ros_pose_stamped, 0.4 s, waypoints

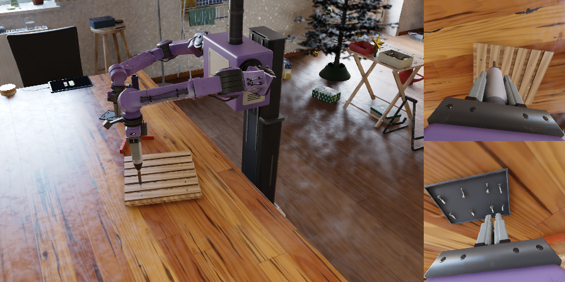R 520 -326 33, 13 15 -98, -75 66 0, 9. L 593 273 180, 0 0 -100, -32 -95 0, 37. Base. Camera 883 1519 987, -37 -77 -52, -90 43 0
right_pose: {position: {x: 0.5199, y: -0.3260, z: 0.0332}, orientation: {x: -0.411, y: 0.906, z: 0.043, w: 0.093}}
right_gripper: {position: 0.0087}
left_pose: {position: {x: 0.5935, y: 0.2726, z: 0.1801}, orientation: {x: 0.986, y: -0.164, z: 0.002, w: 0.001}}
left_gripper: {position: 0.0366}
base: {forward: 0.0000, left: 0.0000, turn_left: 0.000}

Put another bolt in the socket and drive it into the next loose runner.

right_pose: {position: {x: 0.5197, y: -0.3262, z: 0.0334}, orientation: {x: -0.411, y: 0.906, z: 0.043, w: 0.093}}
right_gripper: {position: 0.0093}
left_pose: {position: {x: 0.5930, y: 0.2727, z: 0.1787}, orientation: {x: 0.986, y: -0.164, z: 0.002, w: 0.001}}
left_gripper: {position: 0.0272}
base: {forward: 0.0001, left: 0.0000, turn_left: 0.000}
